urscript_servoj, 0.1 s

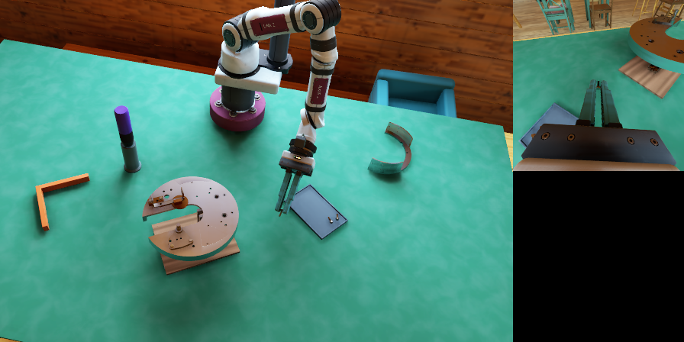R joints -53 48 131 -137 72 -14, 380 189 76, 87 -14 -47, -22 -97 -12, 8. Camera 1067 175 1042, -63 -6 -77, -18 98 7
servoj([-0.9233, 0.8325, 2.2779, -2.3933, 1.2530, -0.2450])
rq_move(229)

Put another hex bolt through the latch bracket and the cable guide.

servoj([-0.9281, 0.8083, 2.2588, -2.2967, 1.2760, -0.1863])
rq_move(254)
